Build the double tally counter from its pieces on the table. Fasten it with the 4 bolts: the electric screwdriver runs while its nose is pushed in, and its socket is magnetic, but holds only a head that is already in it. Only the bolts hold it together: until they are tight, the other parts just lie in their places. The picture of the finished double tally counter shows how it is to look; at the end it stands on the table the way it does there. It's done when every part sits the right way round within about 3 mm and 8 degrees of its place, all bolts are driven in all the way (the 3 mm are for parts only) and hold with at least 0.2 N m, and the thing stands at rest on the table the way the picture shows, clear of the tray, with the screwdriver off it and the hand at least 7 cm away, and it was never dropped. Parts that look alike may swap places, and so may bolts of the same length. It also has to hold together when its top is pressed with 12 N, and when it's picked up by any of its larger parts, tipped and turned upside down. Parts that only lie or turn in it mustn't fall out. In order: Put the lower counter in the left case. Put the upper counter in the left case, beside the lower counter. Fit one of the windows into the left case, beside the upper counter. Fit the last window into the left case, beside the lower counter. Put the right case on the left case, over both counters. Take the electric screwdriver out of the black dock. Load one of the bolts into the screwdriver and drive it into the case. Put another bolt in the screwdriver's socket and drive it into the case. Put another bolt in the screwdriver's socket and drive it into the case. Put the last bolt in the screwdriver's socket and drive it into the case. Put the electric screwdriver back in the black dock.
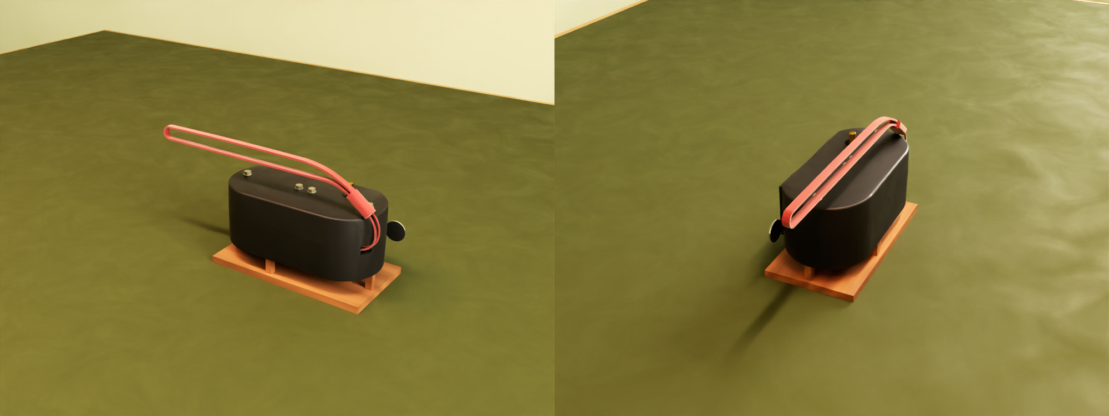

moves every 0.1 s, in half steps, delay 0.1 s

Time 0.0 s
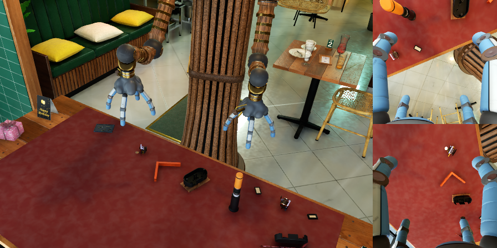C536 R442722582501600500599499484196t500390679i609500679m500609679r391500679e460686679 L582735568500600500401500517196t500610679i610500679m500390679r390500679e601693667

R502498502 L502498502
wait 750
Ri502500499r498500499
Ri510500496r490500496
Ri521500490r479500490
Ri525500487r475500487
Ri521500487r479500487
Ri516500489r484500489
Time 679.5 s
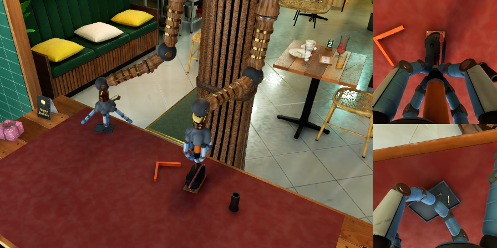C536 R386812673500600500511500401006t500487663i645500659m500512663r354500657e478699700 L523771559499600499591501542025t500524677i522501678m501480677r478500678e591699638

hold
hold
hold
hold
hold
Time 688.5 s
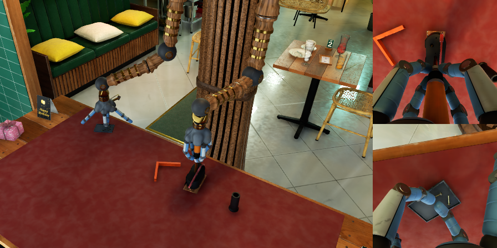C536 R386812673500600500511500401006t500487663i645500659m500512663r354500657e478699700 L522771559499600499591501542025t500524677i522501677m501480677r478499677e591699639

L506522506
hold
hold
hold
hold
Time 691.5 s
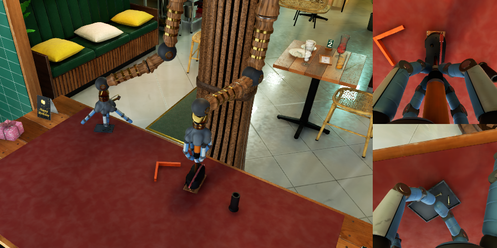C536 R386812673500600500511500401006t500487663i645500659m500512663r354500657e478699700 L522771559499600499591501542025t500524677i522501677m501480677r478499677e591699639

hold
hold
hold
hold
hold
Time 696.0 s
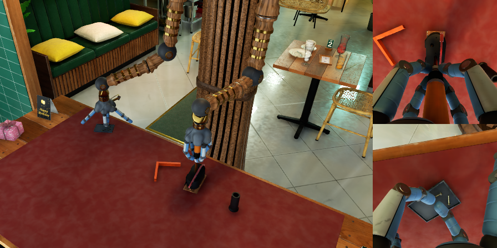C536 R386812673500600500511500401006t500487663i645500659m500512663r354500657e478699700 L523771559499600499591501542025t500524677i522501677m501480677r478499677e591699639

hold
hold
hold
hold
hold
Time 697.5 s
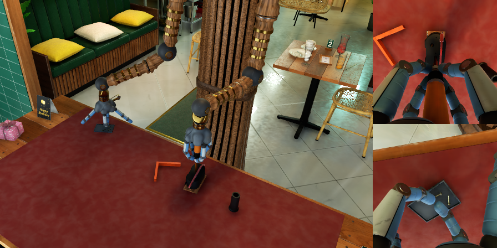C536 R386812673500600500511500401006t500487663i645500659m500512663r354500657e478699700 L522771559499600499591501542025t500524677i522501677m501480677r478499677e591699639

hold
hold
hold
hold
hold
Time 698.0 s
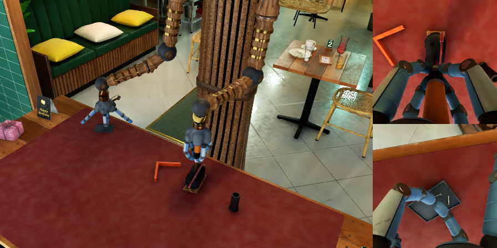C536 R386812673500600500511500401006t500487663i645500659m500512663r354500657e478699700 L523771559499600499591501542025t500524677i522501677m501480677r478499677e591699639

hold
hold
hold
hold
hold
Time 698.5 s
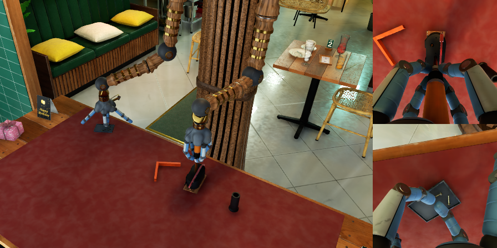C536 R386812673500600500511500401006t500487663i645500659m500512663r354500657e478699700 L522771559499600499591501542025t500524677i522501677m501480677r478499677e591699639

hold
hold
hold
hold
hold
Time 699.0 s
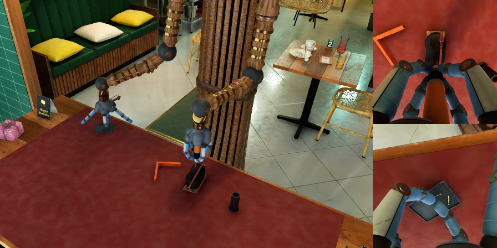C536 R386812673500600500511500401006t500487663i645500659m500512663r354500657e478699700 L522771559499600499591501542025t500524677i522501677m501480677r478499677e591699639

hold
hold
hold
hold
hold
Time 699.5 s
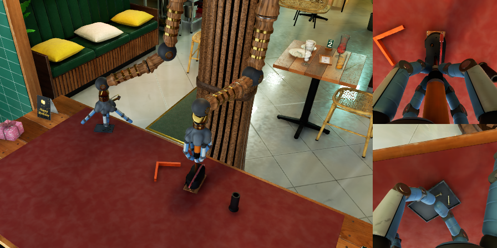C536 R386812673500600500511500401006t500487663i645500659m500512663r354500657e478699700 L522771559499600499591501542025t500524677i522501677m501480677r478499677e591699639

hold
hold
L505524504
hold
hold
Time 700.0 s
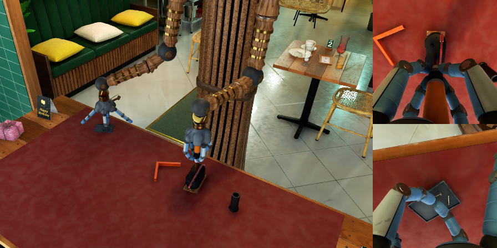C536 R386812673500600500511500401006t500487663i645500659m500512663r354500657e478699700 L522771559499600499591501542025t500524677i522501677m501480677r478499677e591699638

L506524506
hold
hold
hold
hold
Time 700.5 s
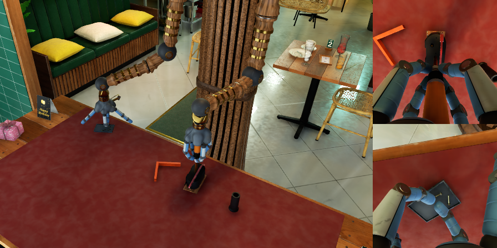C536 R386812673500600500511500401006t500487663i645500659m500512663r354500657e478699700 L522771559499600499591501542025t500524677i522501677m500480677r478499677e591699638

hold
hold
hold
hold
hold
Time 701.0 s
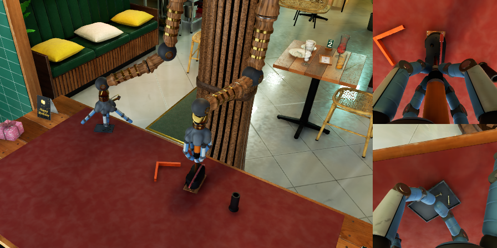C536 R386812673500600500511500401006t500487663i645500659m500512663r354500657e478699700 L522771559499600499591501542025t500524677i522501677m500480677r478499677e591699639

hold
hold
hold
hold
hold
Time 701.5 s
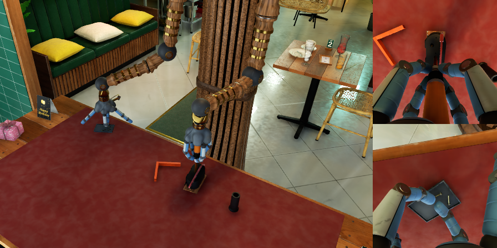C536 R386812673500600500511500401006t500487663i645500659m500512663r354500657e478699700 L522771559499600499591501542025t500524677i522501677m500480677r478499677e591699639

hold
hold
hold
hold
L506526506
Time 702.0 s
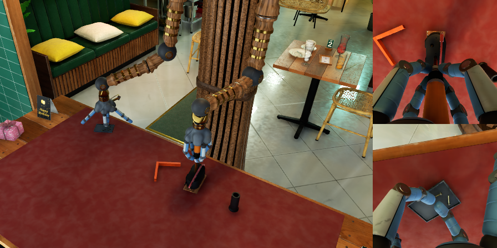C536 R386812673500600500511500401006t500487663i645500659m500512663r354500657e478699700 L522771559499600499591501542025t500524677i522501677m500480677r478499677e591699639

hold
L506524506
hold
hold
hold
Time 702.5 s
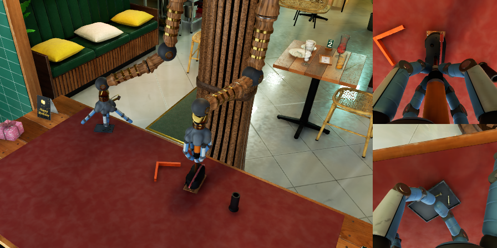C536 R386812673500600500511500401006t500487663i645500659m500512663r354500657e478699700 L522771559499600499591501542025t500524677i522501677m500480677r478499677e591699639

hold
hold
hold
hold
hold
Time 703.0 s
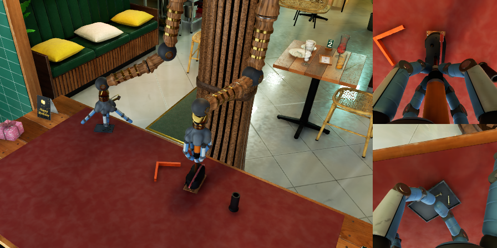C536 R386812673500600500511500401006t500487663i645500659m500512663r354500657e478699700 L522771559499600499591501542025t500524677i522501677m500480677r478499677e591699639

hold
hold
hold
hold
hold
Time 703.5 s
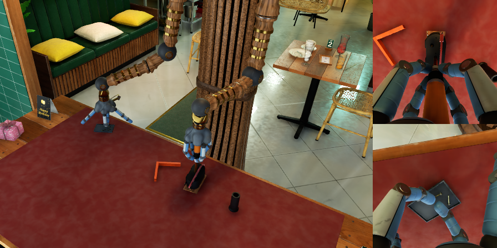C536 R386812673500600500511500401006t500487663i645500659m500512663r354500657e478699700 L522771559499600499591501542025t500524677i522501677m500480677r478499677e591699639

hold
hold
hold
hold
hold
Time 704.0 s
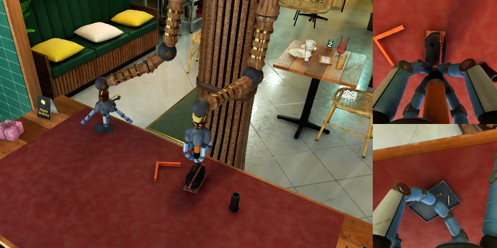C536 R386812673500600500511500401006t500487663i645500659m500512663r354500657e478699700 L522771559499600499591501542025t500524677i522501677m500480677r478499677e591699639

hold
hold
hold
hold
hold
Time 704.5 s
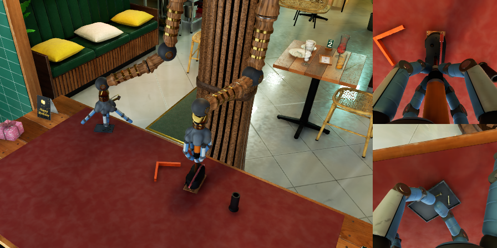C536 R386812673500600500511500401006t500487663i645500659m500512663r354500657e478699700 L522771559499600499591501542025t500524677i522501677m500480677r478499677e591699639

hold
hold
hold
hold
hold
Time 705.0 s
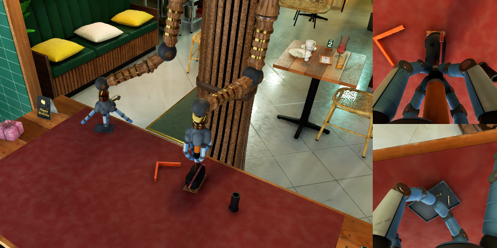C536 R386812673500600500511500401006t500487663i645500659m500512663r354500657e478699700 L522771559499600499591501542025t500524677i522501677m500480677r478499677e591699639

L508526505
hold
L508524505
hold
hold
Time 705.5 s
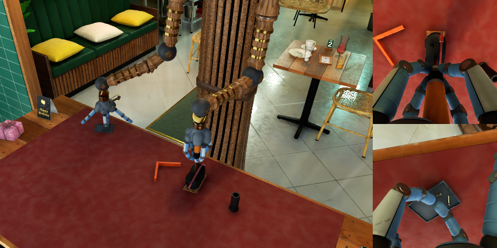C536 R386812673500600500511500401006t500487663i645500659m500512663r354500657e478699700 L522771559499600499591501542025t500524677i522501677m500480677r478499677e591699639

hold
hold
hold
hold
hold
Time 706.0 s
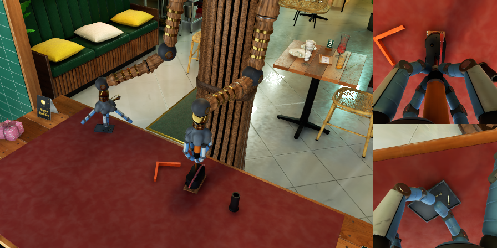C536 R386812673500600500511500401006t500487663i645500659m500512663r354500657e478699700 L522771559499600499591501542025t500524677i522501677m500480677r478499677e591699639

hold
hold
hold
hold
hold
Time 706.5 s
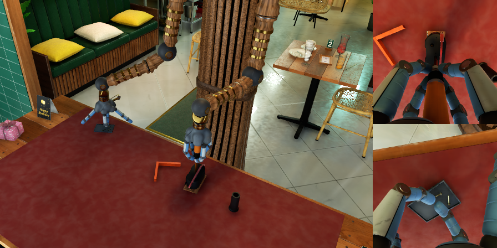C536 R386812673500600500511500401006t500487663i645500659m500512663r354500657e478699700 L522771559499600499591501542025t500524677i522501677m500480677r478499677e591699639

hold
hold
L506526506
hold
L506524506
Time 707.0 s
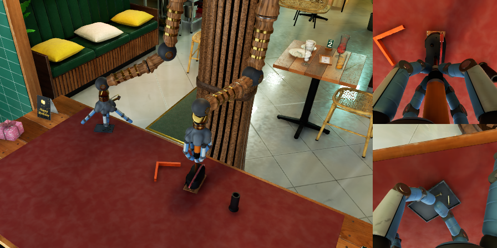C536 R386812673500600500511500401006t500487663i645500659m500512663r354500657e478699700 L522771559499600499591501542025t500524677i522501677m500480677r478498677e591699639

hold
hold
hold
L506526506
hold
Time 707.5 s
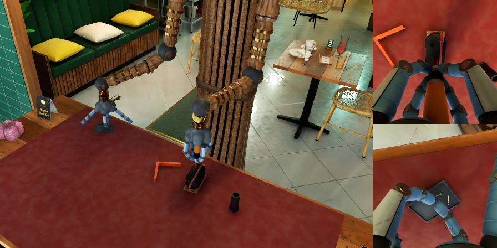C536 R386812673500600500511500401006t500487663i645500659m500512663r354500657e478699700 L522771559499600499591501542025t500524677i522501677m500480677r478498677e591699639

Lm500535476
hold
L508524505
hold
hold
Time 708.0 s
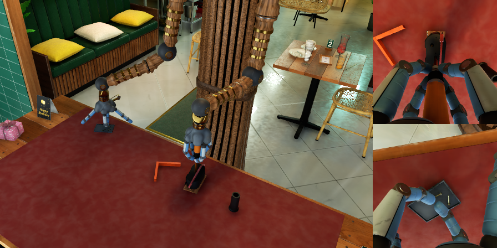C536 R386812673500600500511500401006t500487663i645500659m500512663r354500657e478699700 L522771559499600499591501542025t500524677i522501677m500480677r478498677e591699639

L506526506
hold
hold
hold
hold
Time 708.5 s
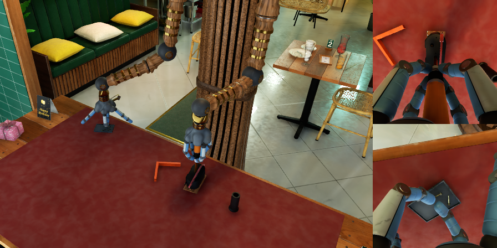C536 R386812673500600500511500401006t500487663i645500659m500512663r354500657e478699700 L522771559499600499591501542025t500524677i522501677m500480677r478498677e591699639

hold
L508524505
hold
hold
L506526506
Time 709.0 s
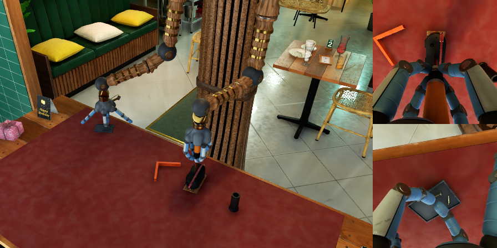C536 R386812673500600500511500401006t500487663i645500659m500512663r354500657e478699700 L522771559499600499591501542025t500524678i522501677m500480677r478498677e591699639

hold
hold
hold
hold
hold
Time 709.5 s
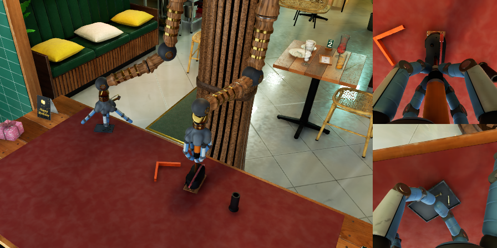C536 R386812673500600500511500401006t500487663i645500659m500512663r354500657e478699700 L522771559499600499591501542025t500524678i522501677m500480677r478498677e591699639

L506524506
hold
hold
hold
L508526505
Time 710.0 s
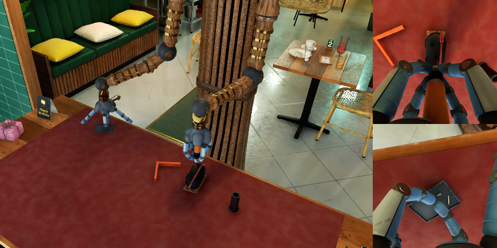C536 R386812673500600500511500401006t500487663i645500659m500512663r354500657e478699700 L522771559499600499591501542025t500524678i522501677m500480677r478498677e591699639

hold
hold
L506524506
hold
hold
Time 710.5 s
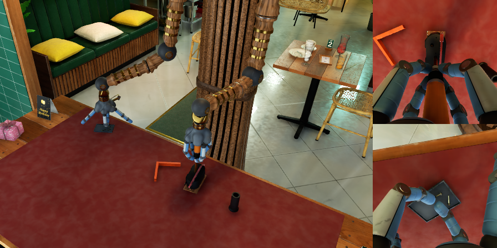C536 R386812673500600500511500401006t500487663i645500659m500512663r354500657e478699700 L522771559499600499591501542025t500524678i522501677m500480677r478498677e591699639

L506526506
hold
L508524505
hold
hold
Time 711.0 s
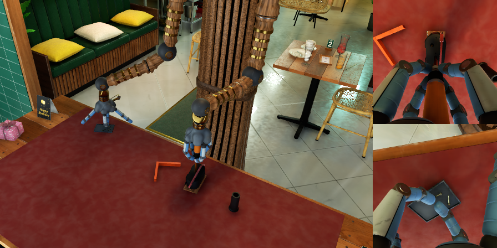C536 R386812673500600500511500401006t500487663i645500659m500512663r354500657e478699700 L522771559499600499591501542025t500524678i522501677m500480677r478498677e591699639

hold
hold
hold
hold
hold
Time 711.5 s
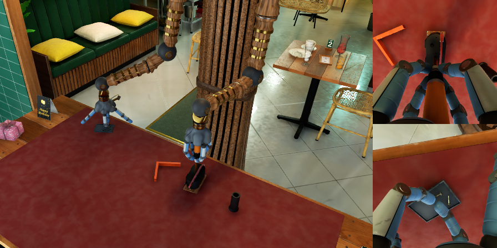C536 R386812673500600500511500401006t500487663i645500659m500512663r354500657e478699700 L522771559499600499591501542025t500524678i522501677m500480677r478498677e591699639

hold
hold
hold
hold
hold
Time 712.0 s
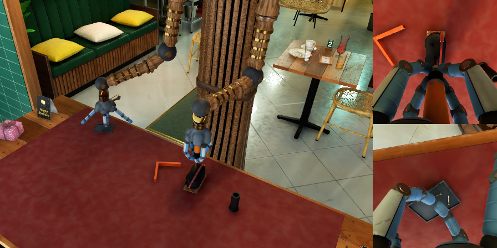C536 R386812673500600500511500401006t500487663i645500659m500512663r354500657e478699700 L522771559499600499591501542025t500524678i522501677m500480677r478498677e591699639

hold
hold
hold
hold
L506524506
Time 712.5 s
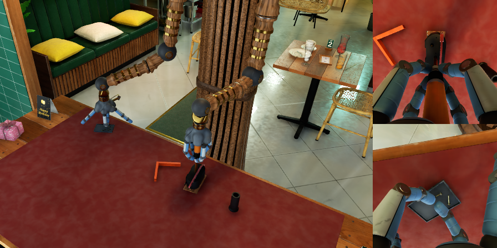C536 R386812673500600500511500401006t500487663i645500659m500512663r354500657e478699700 L522771559499600499591501542025t500524678i522501677m500480677r478498677e591699639

hold
hold
hold
hold
hold
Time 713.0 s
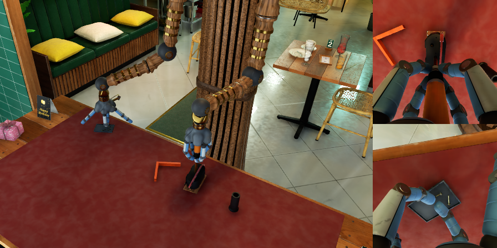C536 R386812673500600500511500401006t500487663i645500659m500512663r354500657e478699700 L522771559499600499591501542025t500524678i522501677m500480677r478498677e591699639

hold
hold
hold
hold
hold
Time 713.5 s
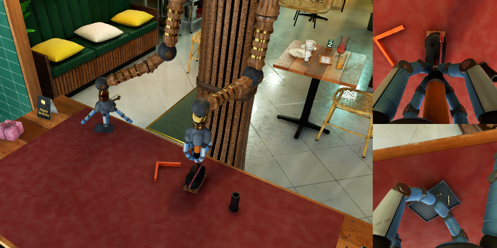C536 R386812673500600500511500401006t500487663i645500659m500512663r354500657e478699700 L522771559499600499591501542025t500524678i522501677m500480677r478498677e591699639

hold
hold
hold
hold
hold
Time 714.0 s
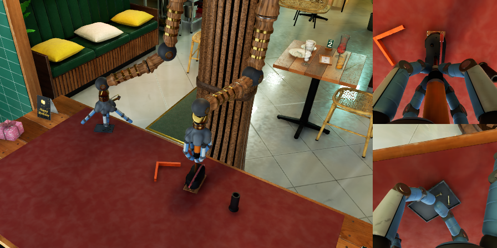C536 R386812673500600500511500401006t500487663i645500659m500512663r354500657e478699700 L522771559499600499591501542025t500524678i522501677m500480677r478498677e591699639

hold
hold
hold
hold
hold
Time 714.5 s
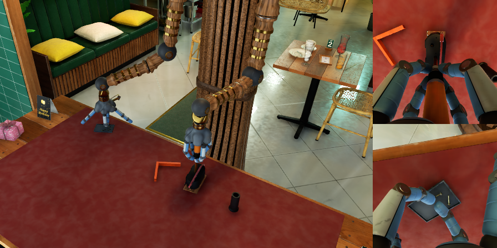C536 R386812673500600500511500401006t500487663i645500659m500512663r354500657e478699700 L522771559499600499591501542025t500524678i522501677m500480677r478498677e591699639

hold
hold
hold
hold
hold
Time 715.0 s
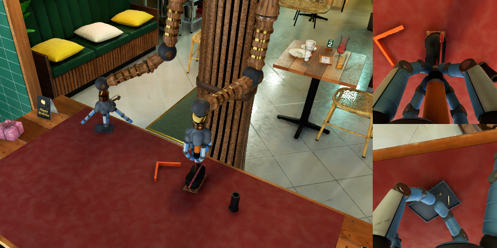C536 R386812673500600500511500401006t500487663i645500659m500512663r354500657e478699700 L522771559499600499591501542025t500524678i522501677m500480677r478498677e591699639

hold
hold
hold
hold
hold
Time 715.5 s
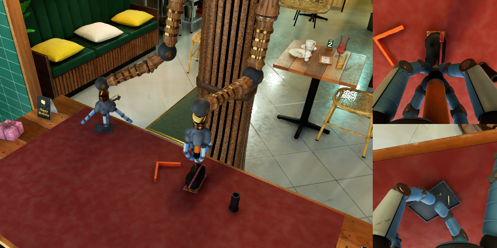C536 R386812673500600500511500401006t500487663i645500659m500512663r354500657e478699700 L522771559499600499591501542025t500524678i522501677m500480677r478498677e591699639

hold
hold
hold
hold
hold
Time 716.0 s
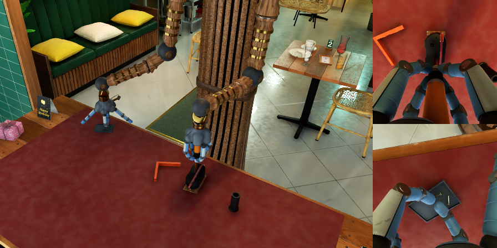C536 R386812673500600500511500401006t500487663i645500659m500512663r354500657e478699700 L522771559499600499591501542025t500524678i522501677m500480677r478498677e591699639

hold
hold
hold
hold
hold
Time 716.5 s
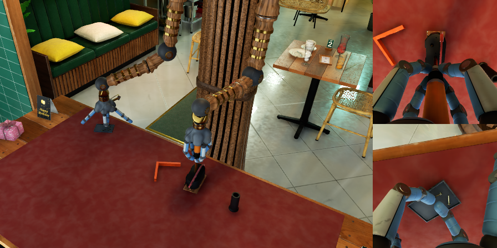C536 R386812673500600500511500401006t500487663i645500659m500512663r354500657e478699700 L522771559499600499591501542025t500524678i522501677m500480677r478498677e591699639

hold
hold
hold
hold
hold
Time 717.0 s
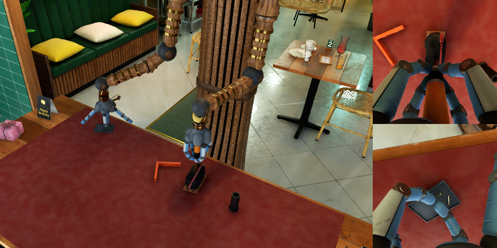C536 R386812673500600500511500401006t500487663i645500659m500512663r354500657e478699700 L522771559499600499591501542025t500524678i522501677m500480677r478498677e591699639

hold
hold
hold
hold
hold
